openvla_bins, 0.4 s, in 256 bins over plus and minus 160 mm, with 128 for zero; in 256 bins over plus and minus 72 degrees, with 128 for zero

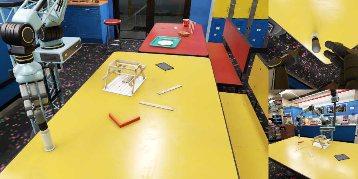R -412 46 870, 0 87 49, 48 43 -77, 61, tips 0 -43 176, 30 41 178, 0 41 178, -30 123 158. Base. Camera 729, -1 -87 -49

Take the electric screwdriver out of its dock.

123 136 124 130 130 127 103 128 128 128 128 128 128 128 128 128 128 128 128 128 128 128
